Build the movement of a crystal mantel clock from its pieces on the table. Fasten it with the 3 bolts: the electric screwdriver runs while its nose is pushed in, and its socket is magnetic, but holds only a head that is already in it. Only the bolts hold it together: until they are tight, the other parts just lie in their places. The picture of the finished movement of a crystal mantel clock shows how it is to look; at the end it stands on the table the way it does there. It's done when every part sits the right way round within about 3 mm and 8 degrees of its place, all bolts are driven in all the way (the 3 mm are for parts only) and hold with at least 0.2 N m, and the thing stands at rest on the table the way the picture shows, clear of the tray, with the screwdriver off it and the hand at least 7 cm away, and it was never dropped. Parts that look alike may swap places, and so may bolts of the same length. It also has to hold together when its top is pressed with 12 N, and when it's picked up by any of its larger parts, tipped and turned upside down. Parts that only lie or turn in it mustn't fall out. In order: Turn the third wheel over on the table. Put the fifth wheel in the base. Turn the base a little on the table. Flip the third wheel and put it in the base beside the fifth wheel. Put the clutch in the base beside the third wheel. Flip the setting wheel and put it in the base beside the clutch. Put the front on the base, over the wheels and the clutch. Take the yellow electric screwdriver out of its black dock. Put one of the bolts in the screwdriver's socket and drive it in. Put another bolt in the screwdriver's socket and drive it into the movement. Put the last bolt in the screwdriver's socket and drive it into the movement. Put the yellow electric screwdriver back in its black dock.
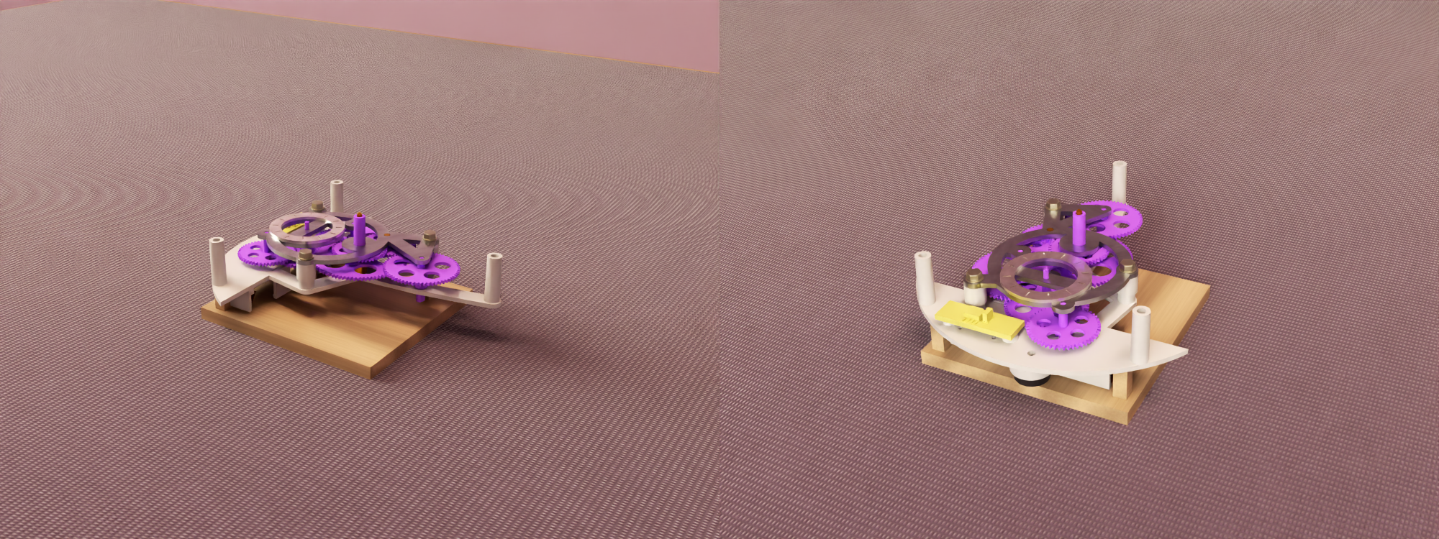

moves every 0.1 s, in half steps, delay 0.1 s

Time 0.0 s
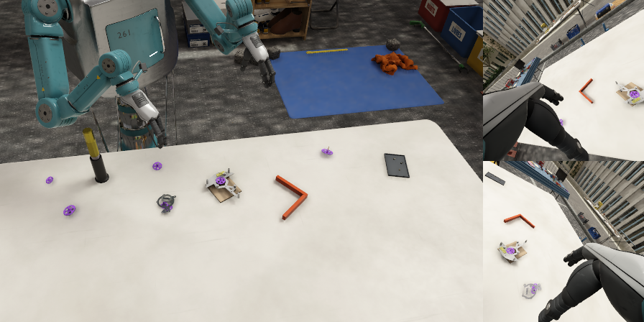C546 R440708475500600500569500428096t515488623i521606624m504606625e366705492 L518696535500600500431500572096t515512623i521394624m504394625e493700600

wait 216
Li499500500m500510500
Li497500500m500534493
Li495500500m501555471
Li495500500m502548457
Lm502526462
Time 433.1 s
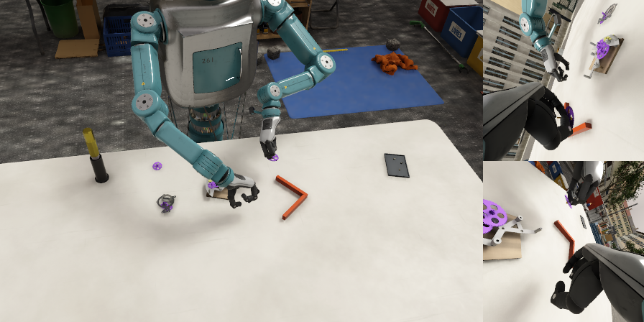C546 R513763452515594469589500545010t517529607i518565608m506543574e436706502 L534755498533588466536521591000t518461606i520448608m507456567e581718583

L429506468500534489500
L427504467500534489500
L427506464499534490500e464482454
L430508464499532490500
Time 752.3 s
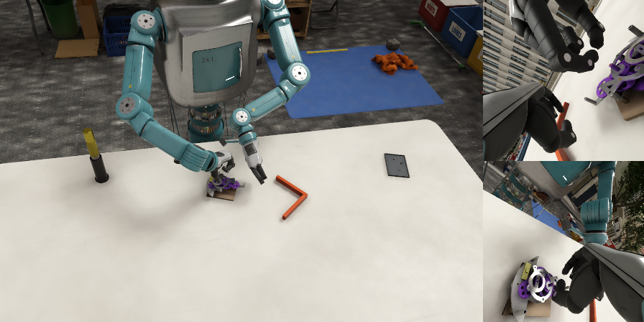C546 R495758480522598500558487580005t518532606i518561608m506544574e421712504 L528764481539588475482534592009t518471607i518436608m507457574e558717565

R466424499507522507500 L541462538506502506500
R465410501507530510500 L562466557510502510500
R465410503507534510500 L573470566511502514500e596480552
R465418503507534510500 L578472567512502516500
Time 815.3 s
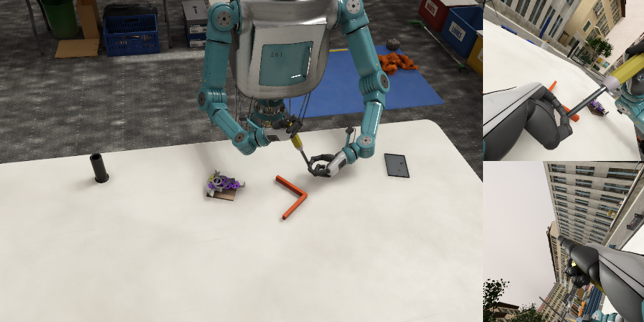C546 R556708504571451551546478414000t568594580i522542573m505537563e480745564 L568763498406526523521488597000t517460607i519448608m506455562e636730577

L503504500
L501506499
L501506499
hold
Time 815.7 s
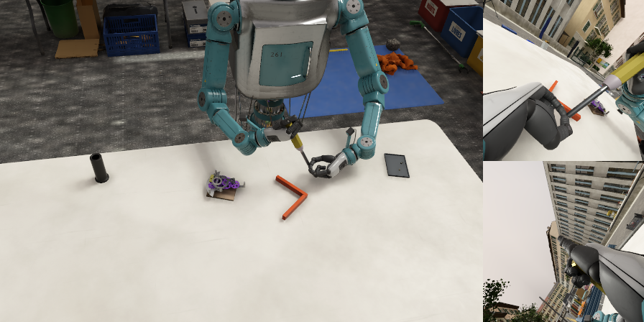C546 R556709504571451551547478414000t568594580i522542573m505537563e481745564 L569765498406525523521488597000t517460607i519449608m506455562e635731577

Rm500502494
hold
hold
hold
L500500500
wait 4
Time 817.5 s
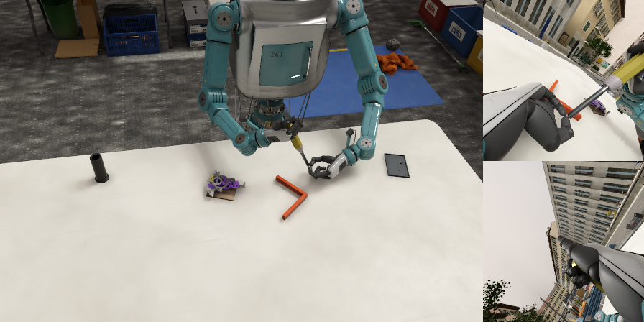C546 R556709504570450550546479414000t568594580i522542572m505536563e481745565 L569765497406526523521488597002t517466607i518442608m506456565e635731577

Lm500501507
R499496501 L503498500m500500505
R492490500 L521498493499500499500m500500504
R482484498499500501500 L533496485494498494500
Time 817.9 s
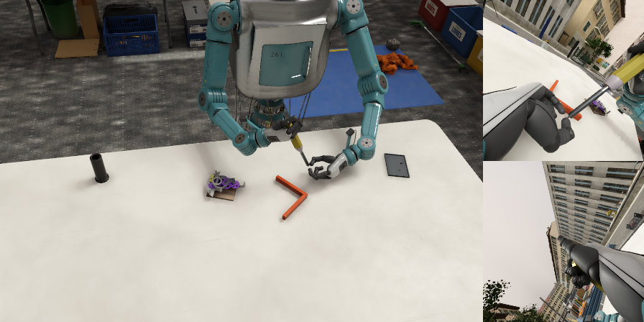C546 R556709504570450550546479414000t568594580i522542572m505536562e480745565 L571765497406526523520488597003t517466607i518439608m506457572e636731577

R465482495497500506500e459492492 L511490476489496486500m500500502
R449484490498500510500 L477484470482494478500
R444486487500500514500 L457482472478494474500
R444488487498500518500 L455484479478494471500
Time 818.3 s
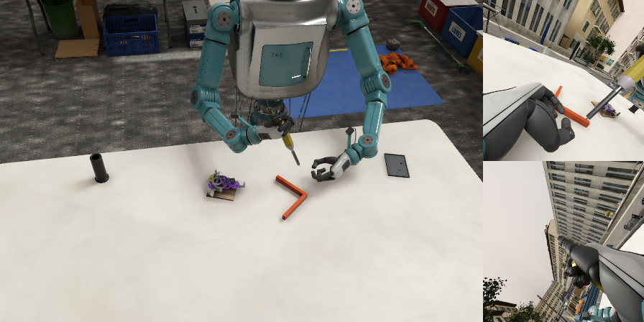C546 R546706502574455551548481414000t568594580i522542572m505536562e470742563 L568763491410541516516497599003t517466607i518439608m506457574e637728574

R447488487497500520500 L458488482478494471500e509470478
R448488486495500521500 L459490481478494471500
R451492486497500523500 L461494479478496471500
R454496486497500523500 L462496481480496470500
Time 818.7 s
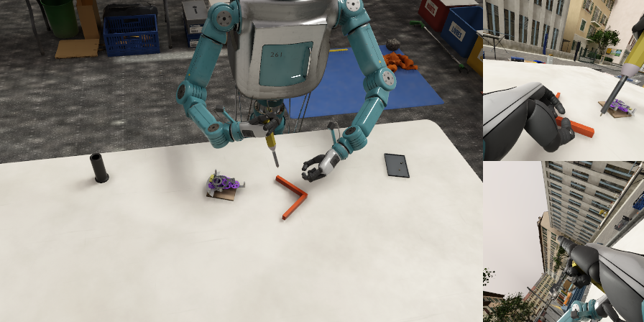C546 R536704499580468551550487414000t568594580i522542572m505536562e458736560 L560762486421561504513509599003t517466607i518439608m506457574e638721569

R452496487497500523500 L464498482480496470500
R451496489497500523500 L465496484480498470500
R449500490497500523500 L462496483480498470500
R451502489497502520500e458464496 L462498481481498468500
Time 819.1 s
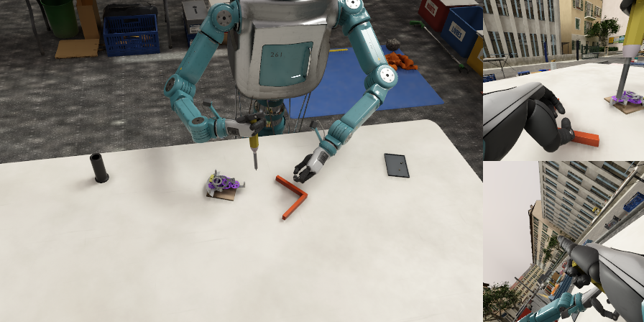C546 R525705496584482552552494415000t568594580i522542572m505536562e449729559 L553762482437577493514521597003t517466607i518439608m506457574e633717563

R449506487497500517500 L464500479481498468500
R451510489497500514500 L464498479481498468500
R466516493 L461500482482498467500
R482522498498500504500 L459500481482498467500
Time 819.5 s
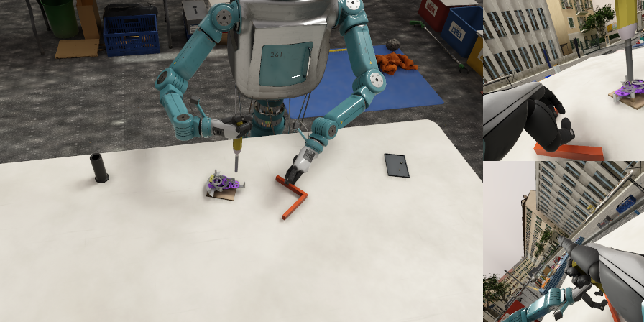C546 R516707494585491551551497414000t568594580i522542572m505536562e444724559 L546762477457588481519529594003t517466607i518439608m506457574e622720561

R494522500m500502494 L457500478484498468500e435488481
R500518500 L455500476485500467500e433474476
R501514501 L455506479487500469500e431468477
R500510500 L458512482488500473500e431470483
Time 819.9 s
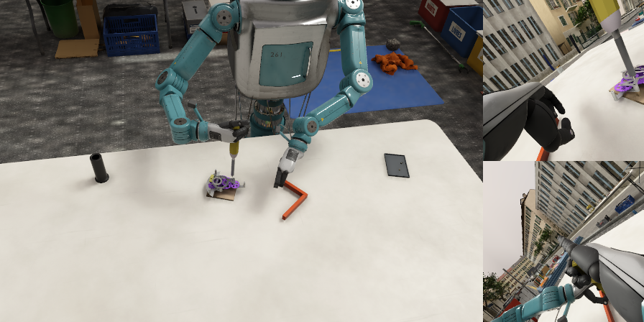C546 R515712494585491552552497414000t568594580i522542572m505536562e444725559 L537763472478593472527534590003t517466607i518439608m506457574e608715556

R500504500 L471516487492500480500
L480520491495500486500e455490499
L492524497
L497520500
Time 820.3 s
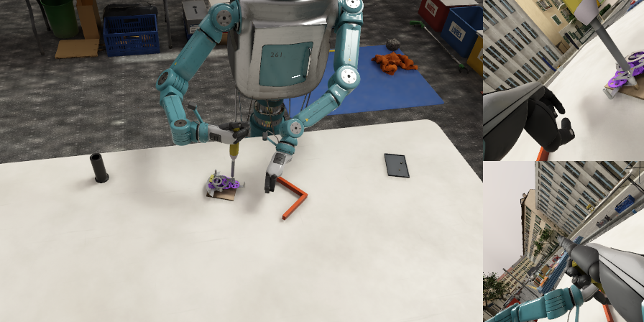C546 R515712494585491552552497414000t568594580i522542572m505536562e444726559 L533767470489594467530535589003t517466607i518439608m506457574e598713555

L500512500
L500504500
hold
hold
hold
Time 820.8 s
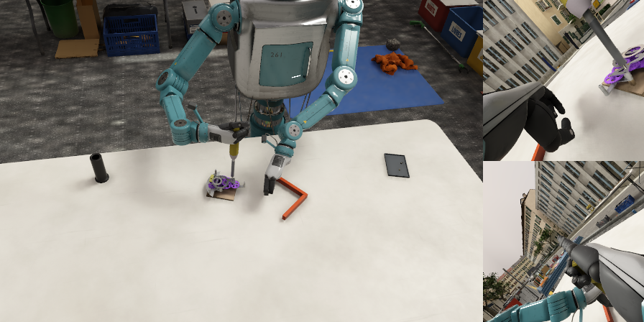C546 R515712494585491552552497414000t568594580i522542572m505536562e444725559 L533769470488594468530534589003t517466607i518439608m506457574e597713556

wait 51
R504500499
R507500499
R507500499
R503502500
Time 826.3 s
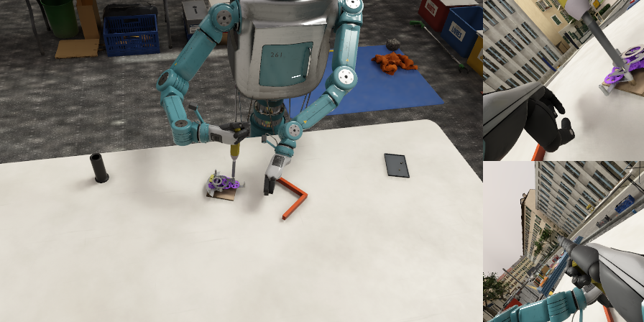C546 R516712494585491552552497414000t568594580i522542572m505536562e445726559 L533769470488594468530534589003t517466607i518439608m506457574e597713556

hold
hold
R500502500
hold
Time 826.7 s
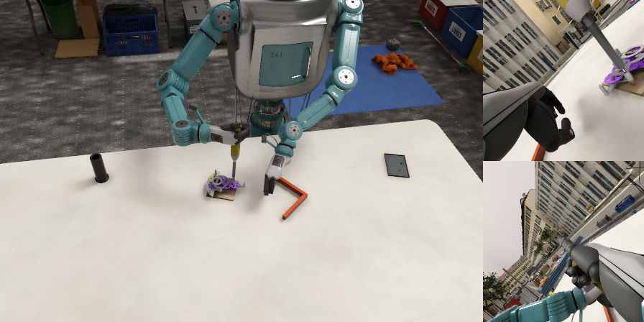C546 R516713494585491552552497414000t568594580i522542572m505536562e445726559 L533769470488594468530534589003t517466607i518439608m506457574e597713556

R501504501
hold
hold
hold
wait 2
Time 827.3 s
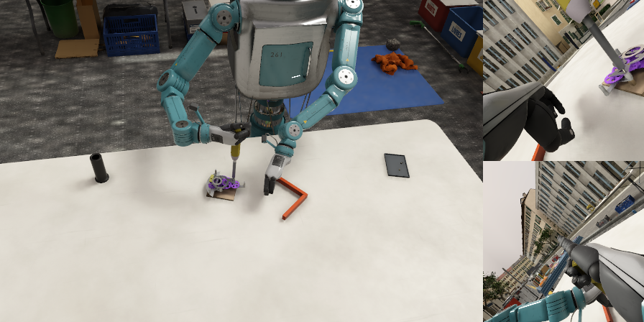C546 R516713494585492552552497414000t568594580i522542572m505536562e445726559 L533769470488594468530535589003t517466607i518439608m506457574e597713556

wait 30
R500500500
R500496500
R500494500
R500494500500500500500
R500496500
R500498500
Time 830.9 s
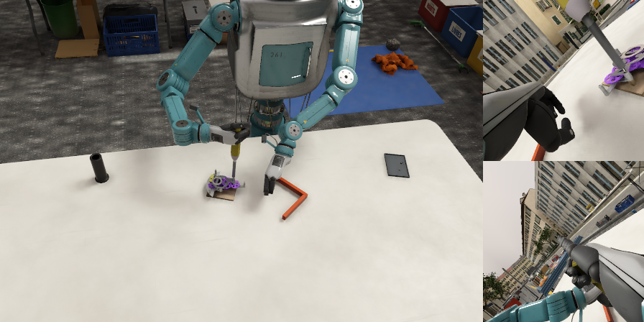C546 R516713494585492552552497414000t568594580i522542572m505536562e445726559 L533769470488594468530534589003t517466607i518439608m506457574e597713556

R500500500
R500502500
R500504500
hold
R500502500
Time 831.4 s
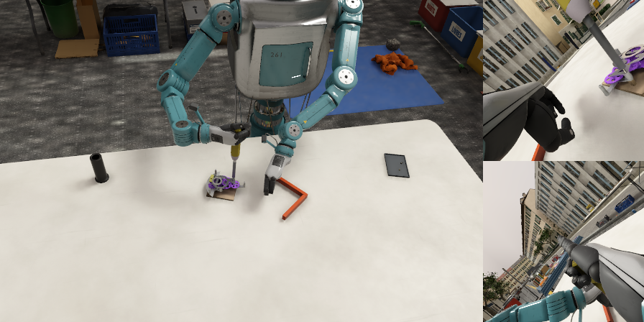C546 R516713494585491552552497414000t568594580i522542572m505536562e445726559 L533769470488594468530534589003t517466607i518439608m506457574e597713556

hold
hold
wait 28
R500502500
R500508500
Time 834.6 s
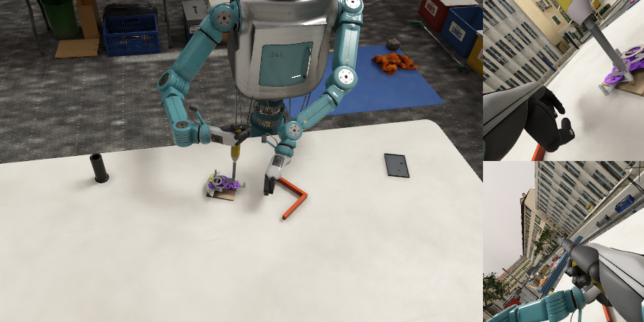C546 R516714494585491552552497414000t568594580i522542572m505536562e446726559 L533769470488594468530534589003t517466607i518439608m506457574e597713556

R500512500
R500514500
R500518500
R500520500
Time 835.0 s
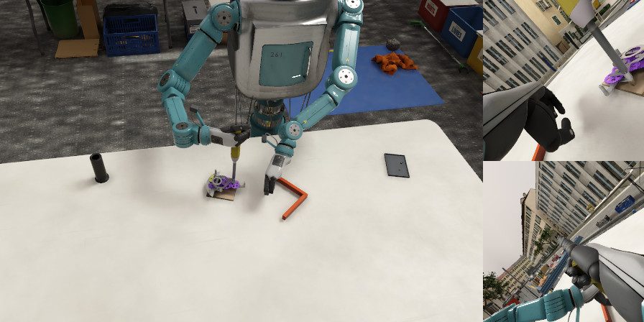C546 R516716494585492552552497415000t568594580i522542572m505536562e446727559 L533769470488594467530535589003t517466607i518439608m506457574e597713556

R500520500
R499524499
R500526497t496502500
R500526497
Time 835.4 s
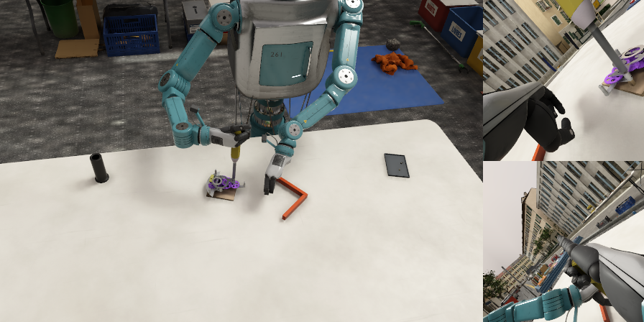C546 R516716494585494552552496415000t569594580i522542572m505536562e446727559 L533769470488594467530535589003t517466607i518439608m506457574e597713556

R499526499m500502493
R497526497
R497526497
R499528499
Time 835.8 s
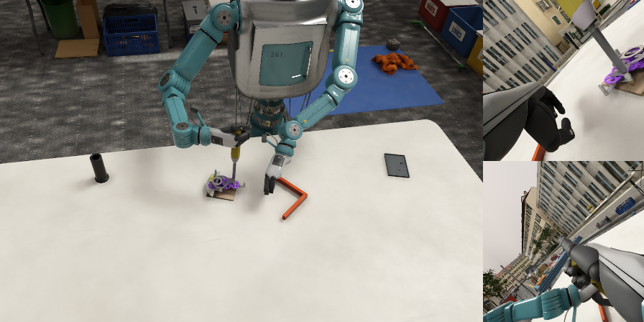C546 R516717494585495552552495415000t567594579i522542572m505536562e446727559 L533769470488594467530535589003t517466607i518439608m506457574e597713556

hold
hold
hold
R499528496
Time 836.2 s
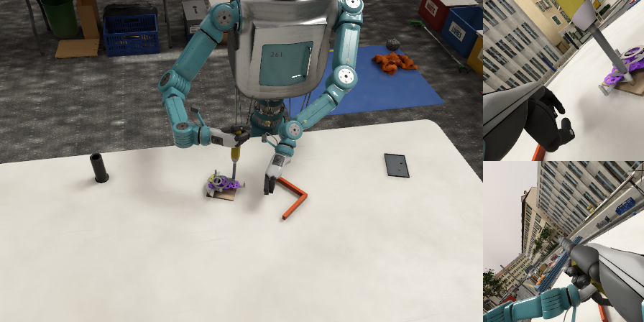C546 R517717494585496552552495415000t568594579i522542572m505536562e446727559 L533769470488594467530535589003t517466607i518439608m506457574e597713556

hold
hold
R497528497
hold
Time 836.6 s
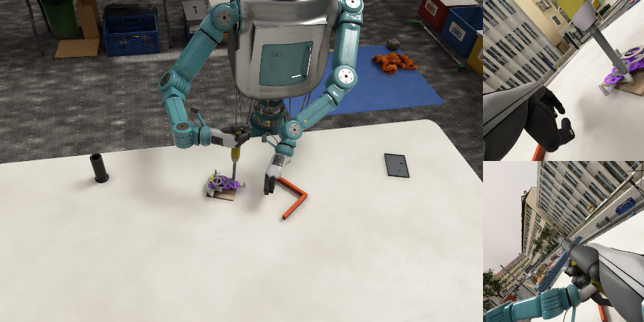C546 R517717494585496552552495415000t568594579i522542572m505536562e446727559 L533769470488594467530535589003t517466607i518439608m506457574e597713556

R499528499
R499528499
hold
R497528497
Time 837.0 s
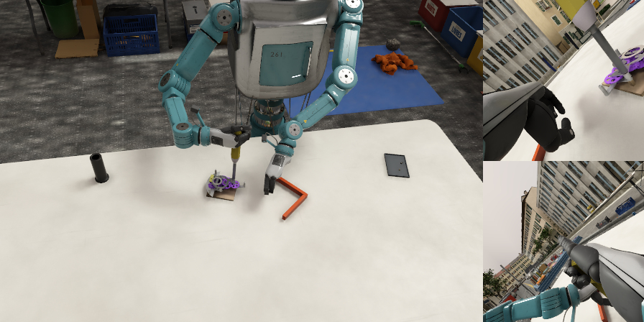C546 R517717494585496552552495415000t568594579i522542572m505536562e446727559 L533769470488594467530535589003t517466607i518439608m506457574e597713556

hold
R499530499
hold
hold
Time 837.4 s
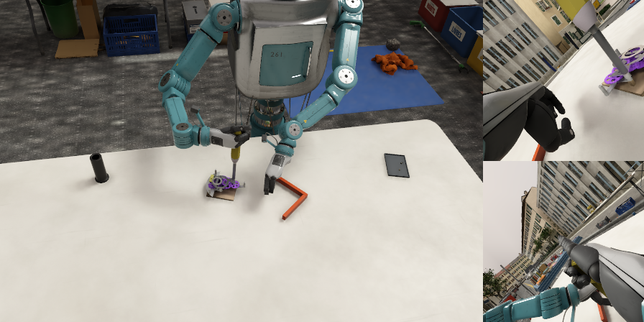C546 R517717494585496552552495415000t568594579i522542572m505536562e446727559 L533769470488594467530535589003t517466607i518439608m506457574e597713556

R499528496
hold
hold
R499528499i500501493
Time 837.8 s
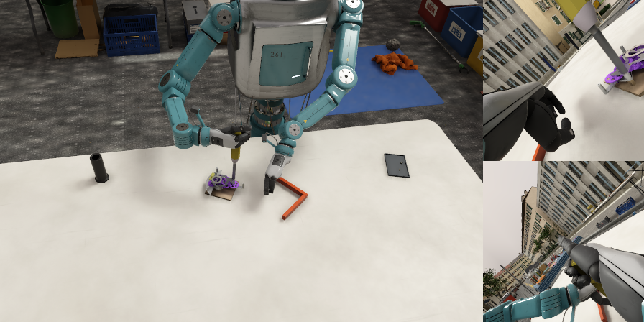C546 R516717494585496552552495415000t568594579i522541572m505535562e447727559 L533769470488594467530535589003t517466607i518439608m506457574e597713556

R499530499m500503493
hold
Ri500501493
hold
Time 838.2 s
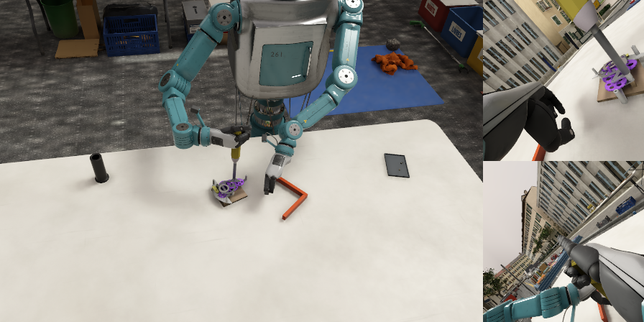C546 R516717494585496553552495415000t569594579i522541571m506535561e447727558 L533769470488594467530535589003t517466607i518439608m506457574e597713556

hold
hold
hold
R497532497
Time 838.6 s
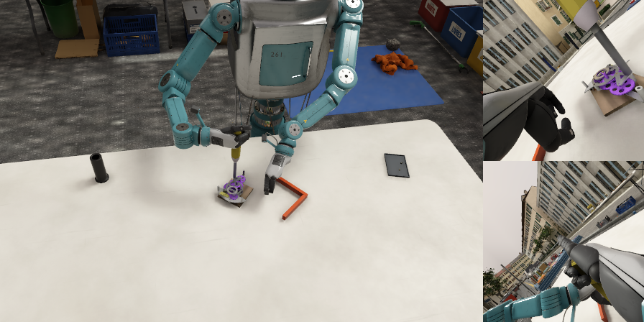C546 R517717494585496553552495415000t569594579i522540571m506534561e447727558 L533769470488594467530535589003t517466607i518439608m506457574e597713556

R497534497
hold
Ri500501493
R499536496
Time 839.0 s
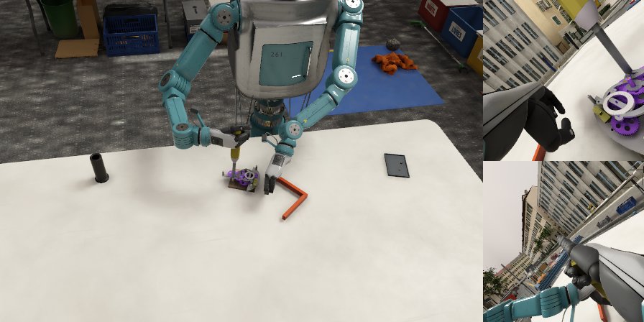C546 R516718494585496553553495415000t569594579i522540571m506534561e447727558 L533769470488594467530535589003t517466607i518439608m506457574e597713556

hold
hold
hold
hold
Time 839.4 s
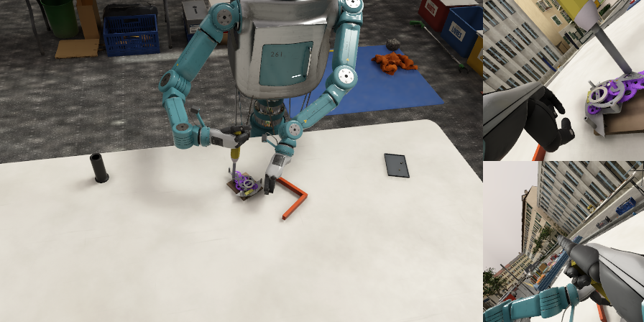C546 R516718494585497552552495415000t569593579i522540571m506534561e447727558 L533769470488594467530535589003t517466607i518439608m506457574e597713556

hold
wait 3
Re542542512
R499534499
R497522497
